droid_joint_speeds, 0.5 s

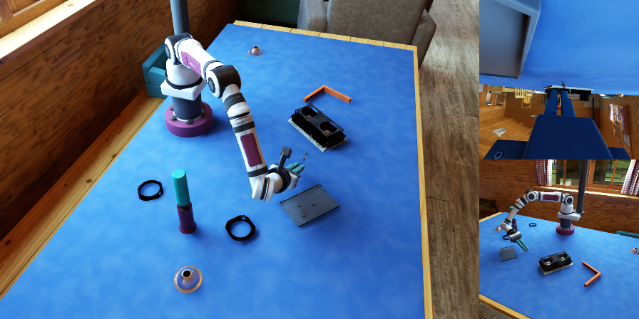R joints 43 75 65 22 103 6, 427 -131 35, 25 86 -45, -95 30 4, 6. Camera 486 -901 814, -22 67 -71, 95 31 0

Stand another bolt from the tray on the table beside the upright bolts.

[0.02, 0.20, -0.18, -0.04, 0.20, -0.17, 1.00]
